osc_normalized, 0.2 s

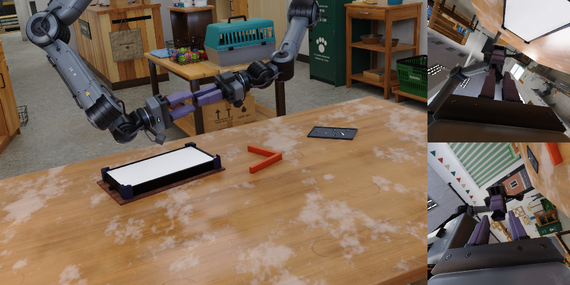R 149 -135 200, -27 95 17, -39 6 -92, 42. L 147 -102 204, 26 -95 -17, 89 30 -34, 19. Base. Camera 1551 -229 583, -93 10 -35, 14 98 -10

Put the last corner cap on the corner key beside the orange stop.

[0.034, -0.092, -0.020, 0.000, 0.000, 0.000, 0.11, 0.006, 0.066, -0.015, 0.090, 0.080, -0.014, 0.66, 0.000, 0.000, 0.000]
